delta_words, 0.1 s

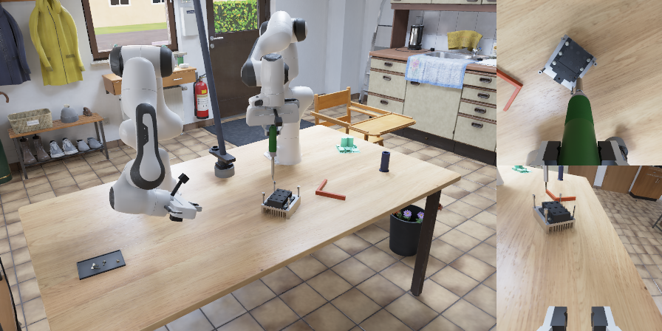R -201 680 1166, 85 37 37, 46 -18 -87, 20. L 78 508 1428, 0 100 -4, -99 -1 -16, 30. Camera 845, -1 41 91, 100 3 0

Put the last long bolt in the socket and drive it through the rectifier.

R left 51 up 2 near 18 tipnear 7 ccw 2 tipleft 4 L right 5 down 33 away 26 tipaway 1 close 30
